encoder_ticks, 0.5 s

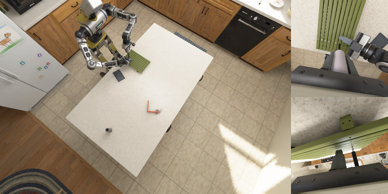R joints 69 37 -97 91 113 -23 130, 480 -2 54, 19 80 -57, -97 24 0, 0. L joints 88 13 -81 88 88 -99 70, 443 4 196, 0 0 -100, -6 -100 0, 34. Torso joints 373. Base. Camera 1066 -690 1364, -13 27 -95, 85 53 4
2832,2473,943,3087,3337,1791,3530,0,3052,2201,1130,3045,3045,923,2848,34,373,0,0,2048

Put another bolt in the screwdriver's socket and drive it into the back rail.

2832,2473,943,3088,3337,1790,3530,0,3053,2203,1133,3049,3046,921,2850,24,373,0,0,2048
